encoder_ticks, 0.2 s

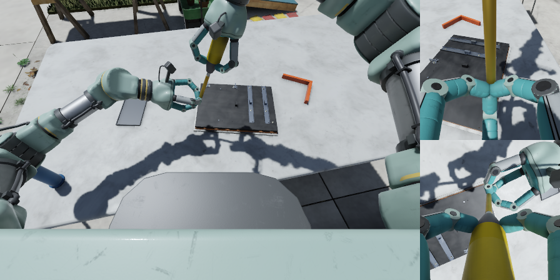R joints 94 19 -75 84 -113 112 172, 515 -2 1038, -8 30 -95, 77 62 13, 28, tips 0 -23 131, 18 10 132, -19 10 132. L joints 49 42 -57 105 -91 50 -116, 504 33 918, 16 -91 -39, -81 -35 48, 0, tips 0 7 133, 6 -4 133, -7 -4 133. Torso joints 328. Base. Head 0 59. Camera 95 1 1347, 52 0 -86, 0 -100 0
3121,2260,1189,3007,761,3320,4002,28,0,-23,131,18,10,132,-19,10,132,2610,2530,1405,3242,1017,2621,730,0,0,7,133,6,-4,133,-7,-4,133,328,0,0,2048,2049,2714

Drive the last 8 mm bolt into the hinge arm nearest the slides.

3103,2256,1214,3009,728,3345,3843,13,-1,-3,116,-3,-2,116,6,-8,110,2607,2529,1405,3241,1017,2619,727,0,0,3,130,1,1,128,-1,-1,129,330,0,0,2048,2049,2714
